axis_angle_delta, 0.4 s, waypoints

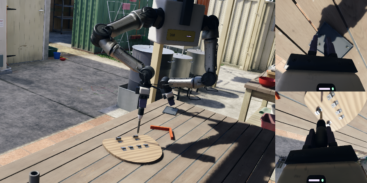R 388 -355 232, 0 0 -100, 92 -39 0, 31. L -77 125 47, 11 44 -89, 97 -24 0, 22. Base. Camera 1803 -1072 801, -86 41 -30, 39 91 13

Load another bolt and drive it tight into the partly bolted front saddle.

right position: 0.0 0.1 -1.9; rotation: 0.76 -0.13 -0.64 0.1; gripper: 0.0
left position: 0.0 0.1 -0.5; gripper: 1.5
base: 0.0 0.0 0.0
